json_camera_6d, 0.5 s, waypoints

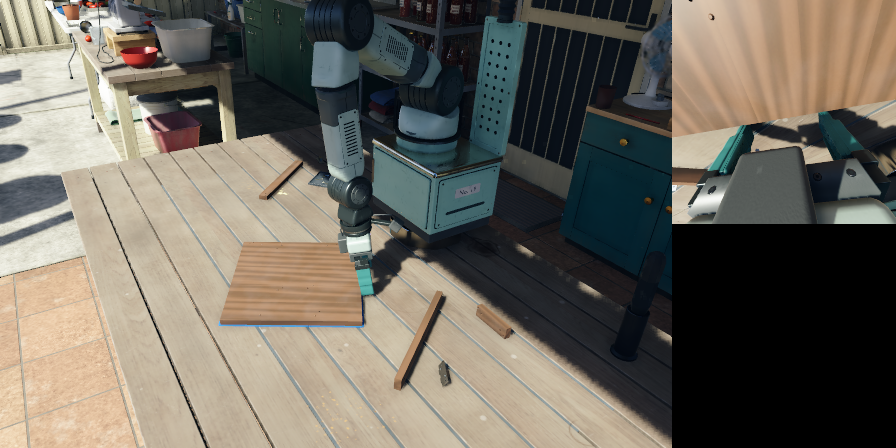R 69 118 1229, 18 85 49, 1 -50 86, 94. Camera 729, 0 -87 -49
{"arm": {"position": [0.069, 0.118, 1.229], "rotation": [-0.984, 0.150, 0.099, 0.011, -0.502, 0.865], "gripper": 0.094}}

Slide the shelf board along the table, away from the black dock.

{"arm": {"position": [0.040, 0.118, 1.229], "rotation": [-0.985, 0.146, 0.094, 0.008, -0.499, 0.866], "gripper": 0.094}}
